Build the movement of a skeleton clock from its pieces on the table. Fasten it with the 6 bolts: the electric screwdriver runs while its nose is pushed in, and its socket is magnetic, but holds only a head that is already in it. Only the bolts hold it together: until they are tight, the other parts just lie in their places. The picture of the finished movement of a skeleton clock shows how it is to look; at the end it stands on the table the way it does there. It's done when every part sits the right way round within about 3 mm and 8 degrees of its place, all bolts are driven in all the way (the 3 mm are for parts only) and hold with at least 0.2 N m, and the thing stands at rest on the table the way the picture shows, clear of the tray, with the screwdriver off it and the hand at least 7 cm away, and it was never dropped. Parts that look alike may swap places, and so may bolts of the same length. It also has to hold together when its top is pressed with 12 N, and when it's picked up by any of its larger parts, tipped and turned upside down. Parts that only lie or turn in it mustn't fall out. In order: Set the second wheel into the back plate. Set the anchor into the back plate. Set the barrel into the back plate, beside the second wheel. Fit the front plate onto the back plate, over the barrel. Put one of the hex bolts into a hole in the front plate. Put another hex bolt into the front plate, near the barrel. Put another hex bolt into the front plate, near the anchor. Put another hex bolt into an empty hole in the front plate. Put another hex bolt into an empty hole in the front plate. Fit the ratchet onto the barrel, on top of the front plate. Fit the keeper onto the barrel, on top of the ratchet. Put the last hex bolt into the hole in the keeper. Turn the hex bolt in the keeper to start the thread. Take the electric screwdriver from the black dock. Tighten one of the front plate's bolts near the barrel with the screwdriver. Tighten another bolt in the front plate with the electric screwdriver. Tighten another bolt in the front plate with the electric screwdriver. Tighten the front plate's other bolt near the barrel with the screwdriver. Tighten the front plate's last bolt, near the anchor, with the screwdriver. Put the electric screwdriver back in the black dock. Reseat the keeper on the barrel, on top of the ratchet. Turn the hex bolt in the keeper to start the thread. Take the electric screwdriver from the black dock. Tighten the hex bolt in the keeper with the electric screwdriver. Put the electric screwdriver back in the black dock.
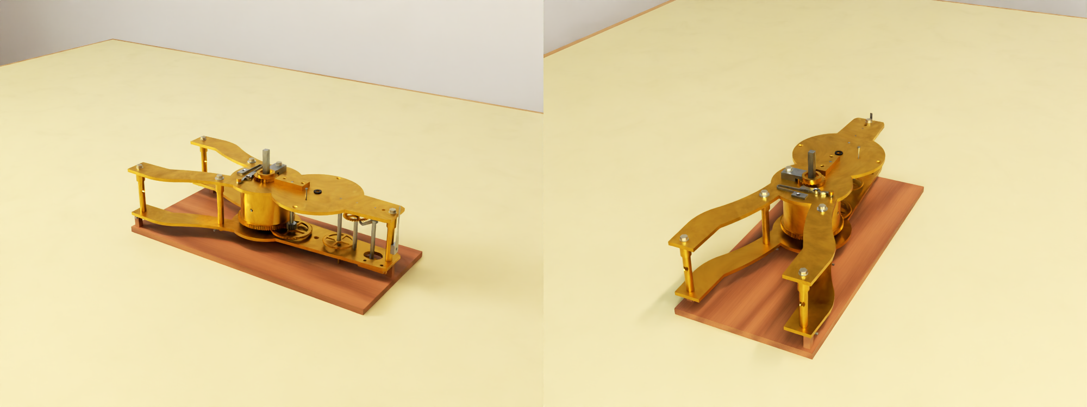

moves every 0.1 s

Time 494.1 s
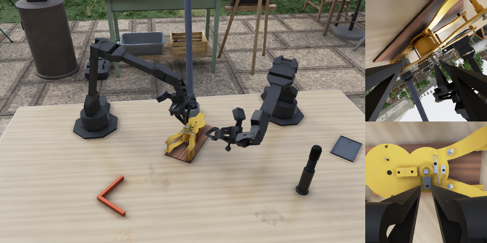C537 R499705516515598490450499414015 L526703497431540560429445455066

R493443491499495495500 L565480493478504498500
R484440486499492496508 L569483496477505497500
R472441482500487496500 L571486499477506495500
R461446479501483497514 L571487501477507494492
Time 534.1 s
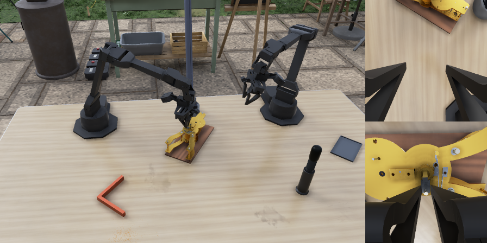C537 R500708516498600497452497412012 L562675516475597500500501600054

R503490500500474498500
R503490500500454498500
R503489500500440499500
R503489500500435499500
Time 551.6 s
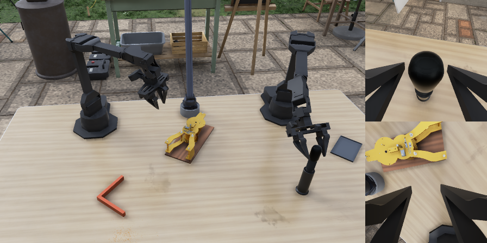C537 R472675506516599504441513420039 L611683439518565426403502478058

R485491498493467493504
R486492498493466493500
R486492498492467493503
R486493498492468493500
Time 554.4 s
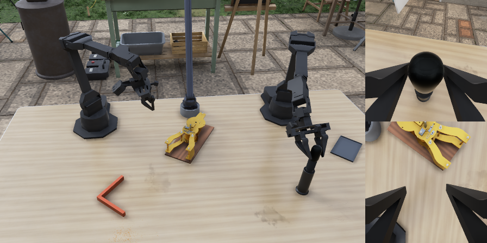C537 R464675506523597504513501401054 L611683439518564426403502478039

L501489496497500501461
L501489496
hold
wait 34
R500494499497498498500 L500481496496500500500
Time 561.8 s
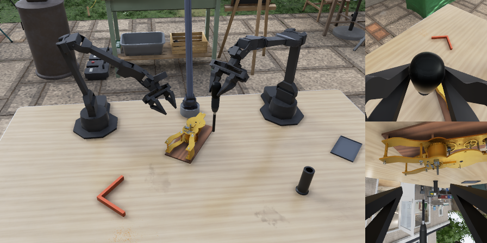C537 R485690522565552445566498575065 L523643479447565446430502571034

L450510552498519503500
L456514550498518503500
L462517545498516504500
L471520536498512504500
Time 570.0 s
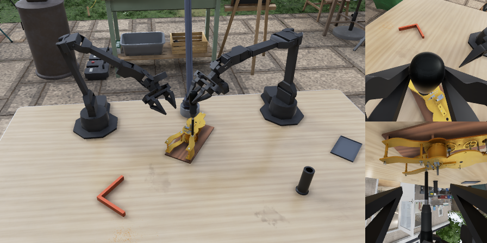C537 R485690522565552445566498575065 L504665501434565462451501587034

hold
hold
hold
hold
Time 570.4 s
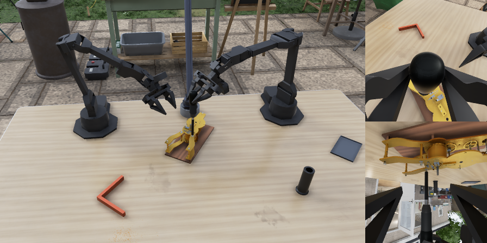C537 R485690522565552445566498575065 L504665501434565462451501587034

hold
hold
hold
hold
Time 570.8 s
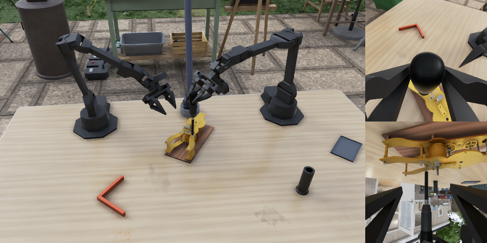C537 R485690522565552445566498575065 L504665501434565462451501587034

hold
hold
hold
hold
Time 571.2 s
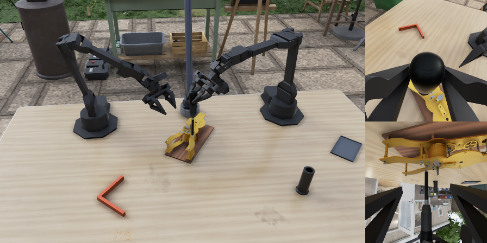C537 R485690522565552445566498575065 L504665501434565462451501587034

hold
hold
hold
hold
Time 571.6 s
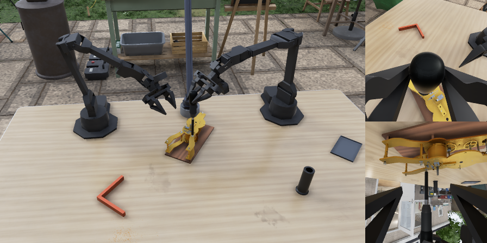C537 R485690522565552445566498575065 L504665501434565462451501587034

hold
hold
hold
hold
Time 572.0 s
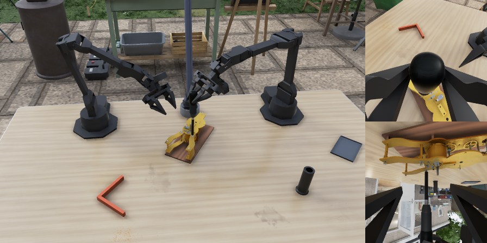C537 R485690522565552445566498575065 L504665501434565462451501587034

hold
hold
hold
hold
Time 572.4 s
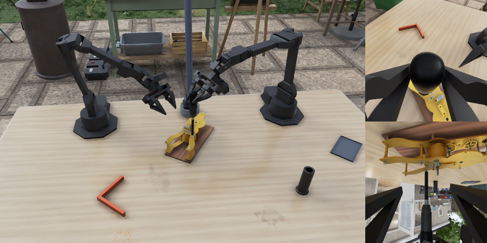C537 R485690522565552445566498575065 L504665501434565462451501587034

hold
L499486502
L500491502499500502500
L500497503500500501500
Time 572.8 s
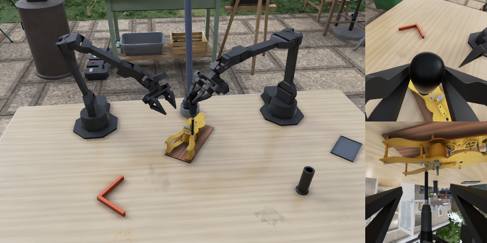C537 R485690522565552445566498575065 L504665501434565462451501587034

L500501503501500500500
L501505503501500499500
L501507504502500498500
L501509504
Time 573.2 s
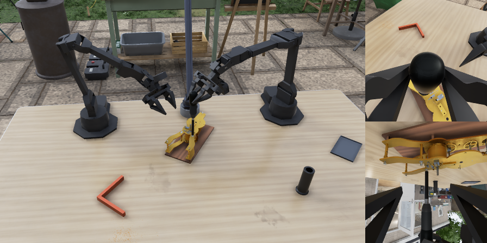C537 R485690522565552445566498575065 L504666501435565462451501587034

L501508504502500498500
hold
L501508504
hold
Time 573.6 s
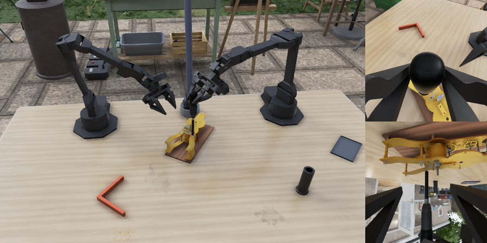C537 R485690522565552445566498575065 L504666501435565462451501587034

hold
hold
hold
hold
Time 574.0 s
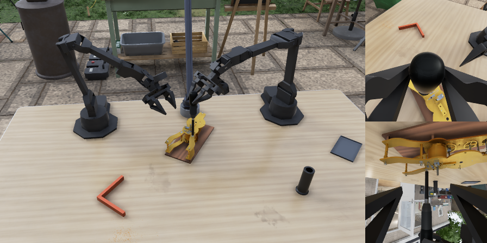C537 R485690522565552445566498575065 L504666501435566462451501587034

hold
hold
hold
hold
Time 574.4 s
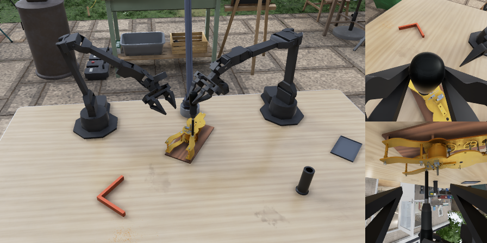C537 R485690522565552445566498575065 L504666501435565462451501587034

hold
hold
hold
hold
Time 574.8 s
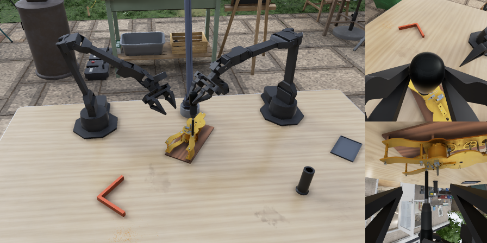C537 R485690522565552445566498575065 L504666501435565462451501587034

hold
hold
hold
hold
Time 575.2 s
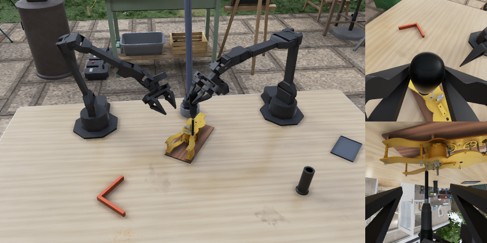C537 R485690522565552445566498575065 L504666501435565462451501587034

hold
hold
hold
hold
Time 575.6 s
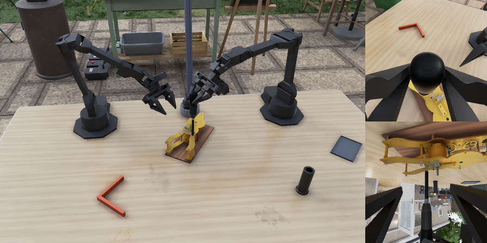C537 R485690522565552445566498575065 L504666501435565462451501587034

hold
hold
hold
hold
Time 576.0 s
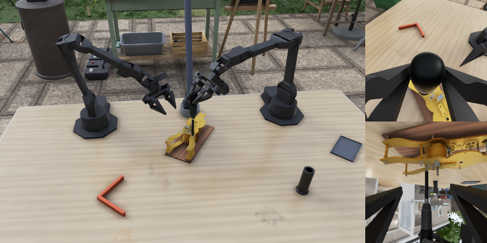C537 R485690522565552445566498575065 L504666501435565462451501587034

hold
hold
L501508505
hold
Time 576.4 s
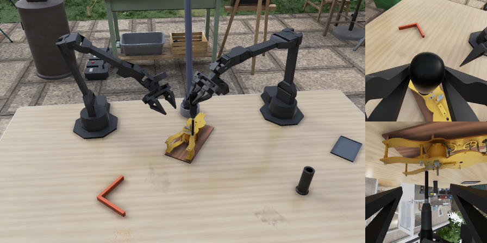C537 R485690522565552445566498575065 L504666501435565462451501587034

L501509504
hold
hold
hold
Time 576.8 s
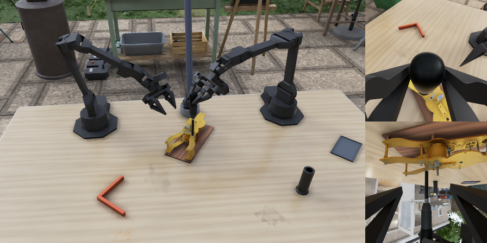C537 R485690522565552445566498575065 L504666501435565462451501587034

L501509504
hold
hold
hold
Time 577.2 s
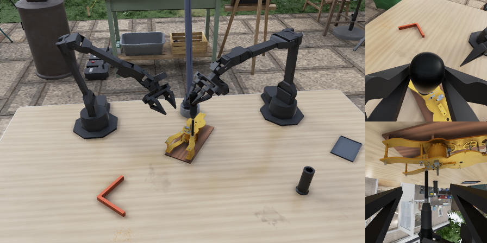C537 R485690522565552445566498576065 L504666501435565462451501587034

hold
L501509504
hold
hold
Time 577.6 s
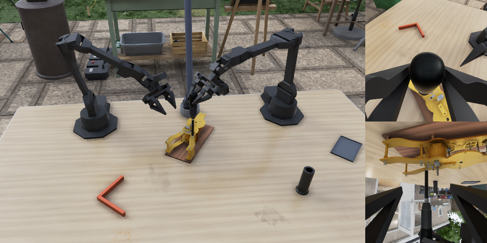C537 R485690522565552445566498576065 L504666501435565462451501587034

L501509504
hold
L501510504
hold
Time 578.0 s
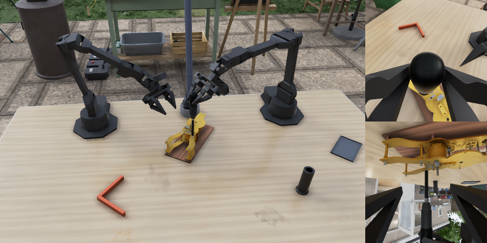C537 R485690522565552445566498576065 L504667501435565462451501587034

hold
hold
hold
L501510505
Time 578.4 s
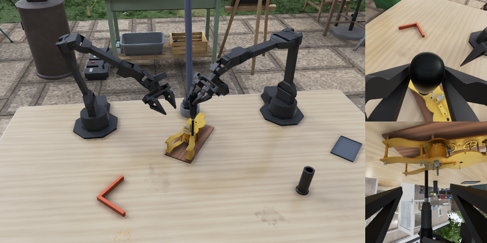C537 R485690522565552445566498576065 L504667501435565462451501587034

hold
hold
hold
L501510505
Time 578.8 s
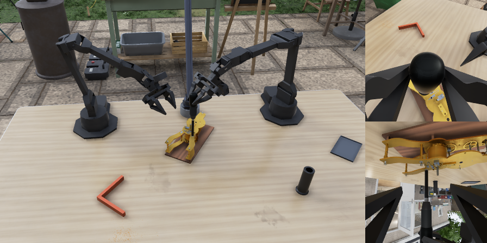C537 R485690522565552445566498576065 L504667501435565462451501587034

hold
hold
hold
hold
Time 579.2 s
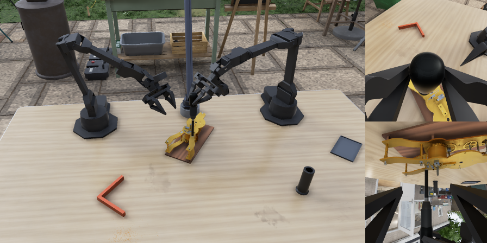C537 R485690522565552445566498576065 L504667501435565462451501587034

L501510504
hold
hold
hold
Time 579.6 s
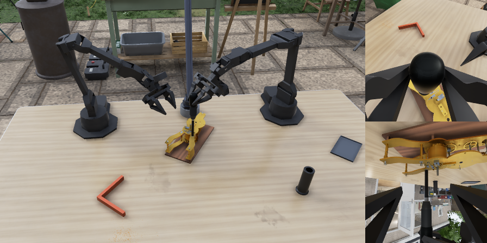C537 R485690522565552445566498576065 L504667501435565462451501587034

L501510504
L501511504
hold
hold
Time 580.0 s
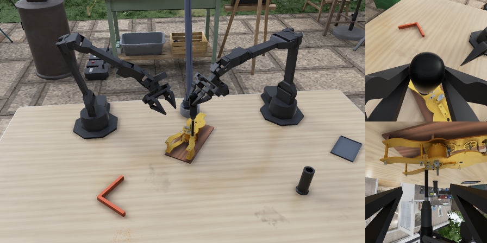C537 R485690522565552445565498576065 L504668501435565462451501587034

L501511504503500497500
hold
hold
hold
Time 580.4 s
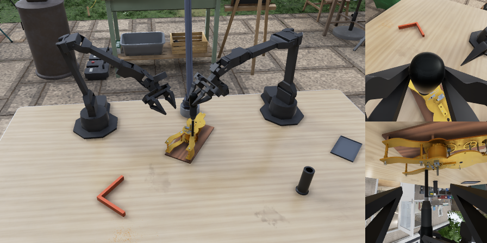C537 R485690522565552445565498576065 L504668501435565462451501587034

hold
hold
hold
hold
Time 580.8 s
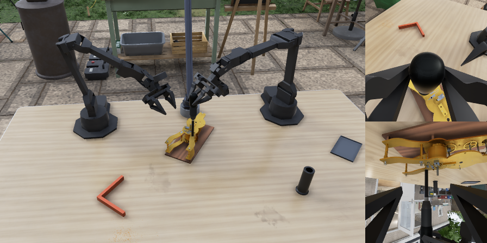C537 R485690522565552445565498576065 L504668501435565462450501587034

hold
hold
hold
hold
hold
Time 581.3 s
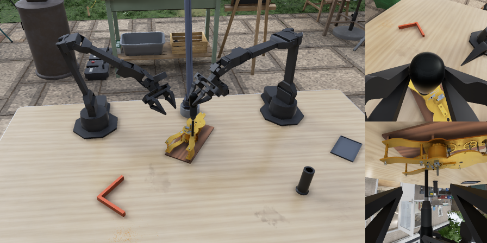C537 R485690522565552445565498576065 L504668501435565462450501587034

hold
hold
hold
hold
hold
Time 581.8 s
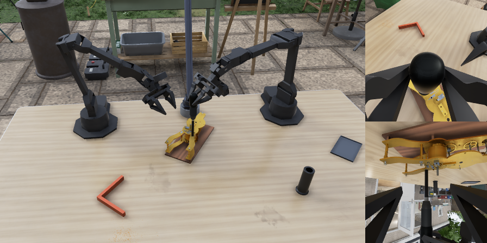C537 R485690522565552445565498576065 L504668501435565462450501587034

hold
hold
hold
hold
hold
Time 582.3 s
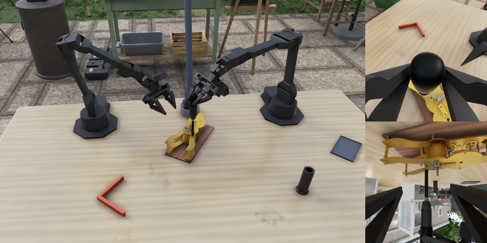C537 R485690522565552445565498576065 L504668501435565462450501587034

hold
hold
hold
hold
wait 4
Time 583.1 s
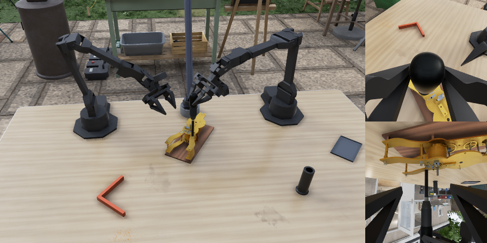C537 R485690522565552445565498576065 L504668501435565462450501587034

hold
hold
hold
hold
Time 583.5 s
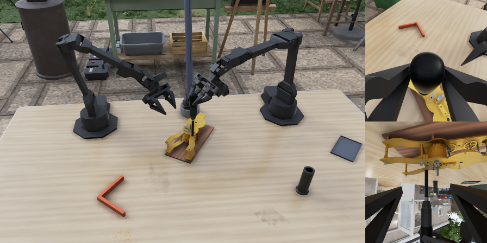C537 R485690522565552445565498576065 L504668501435565462450501587034

hold
hold
hold
hold
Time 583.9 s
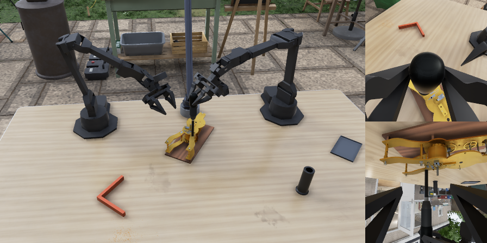C537 R485690522565552445565498576065 L504668501435565462450501587034

R502491499499501498500
R500485494500504496500
R497478488501509495500
R492470480502515494500
R485464472503521494500
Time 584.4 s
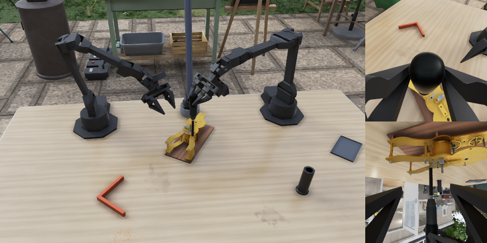C537 R483688519562552441571497571065 L504668501435565462450501587034

R476463466506527495500
R468465464509531496500
R461470467512534498500
R457475472515534500500
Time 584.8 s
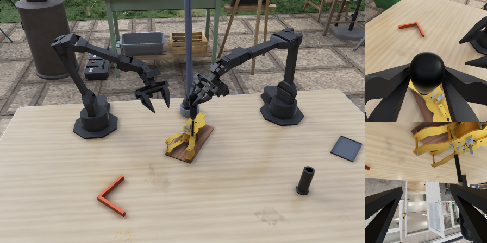C537 R474680509542556428589492545065 L504668501435565462450501587034

R457482480518533502500
R459487487521531503500
R463494495524529504500
R468498501526527504500
